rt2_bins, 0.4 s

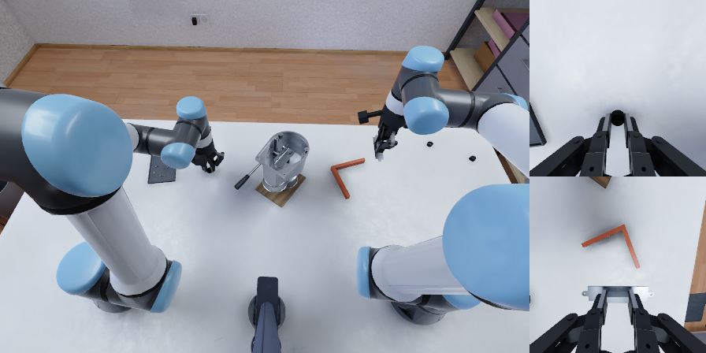R 461 -333 191, -1 -2 -100, 100 -7 0, 28. L 462 223 31, 0 1 -100, 0 -100 -1, 18. Camera -91 2 850, 53 2 -85, 3 -100 0

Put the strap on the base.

0 121 193 155 128 128 185 252 128 128 128 128 128 128 219
